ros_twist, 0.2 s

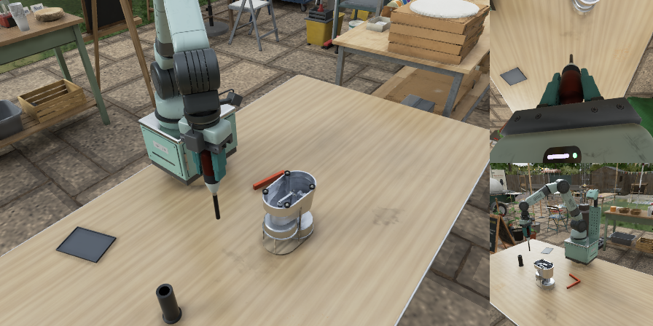R 392 -260 362, 0 0 -100, 98 17 0, 37. Camera 862 -647 848, -54 57 -62, 75 66 -5

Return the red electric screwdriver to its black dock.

twist: {linear: {x: -0.017, y: -0.219, z: -0.048}, angular: {x: 0.00, y: 0.00, z: 0.00}}
gripper: {position: 0.027}
